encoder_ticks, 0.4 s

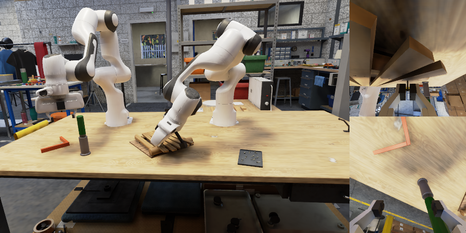R joints 46 2 -56 143 3 36 -46, 521 -441 179, 1 0 -100, -56 83 0, 80. L joints -18 46 47 122 6 23 -97, 539 23 61, -19 -53 -83, 94 -33 0, 6. Camera 1460 198 436, -96 -11 -26, -10 99 -4
2575,2068,1411,3676,2079,2457,1523,80,1841,2573,2581,3434,2121,2315,947,6

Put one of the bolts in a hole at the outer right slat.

2575,2068,1411,3676,2084,2458,1519,80,1841,2574,2580,3433,2121,2316,946,0
